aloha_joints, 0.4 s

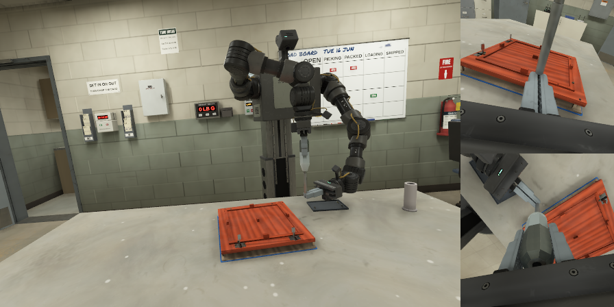R joints 103 20 -114 105 -68 6 111, 504 -153 274, 0 0 -100, 89 -46 0, 34. L joints 48 0 -123 43 40 31 -103, 503 -144 95, 10 -99 -8, -99 -10 0, 2. Torso joints 849. Base. Camera 1255 -586 428, -97 18 -16, 20 98 -9
[0.842, 0.002, -2.151, 0.743, 0.699, 0.546, -1.799, 0.02, 1.792, 0.347, -1.992, 1.829, -1.179, 0.113, 1.936, 0.31, 0.849, 0.000, 0.000, 0.000]

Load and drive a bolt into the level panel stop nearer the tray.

[0.840, 0.002, -2.148, 0.743, 0.705, 0.550, -1.799, 0.03, 1.798, 0.350, -1.988, 1.840, -1.184, 0.114, 1.943, 0.22, 0.849, 0.000, 0.000, 0.000]
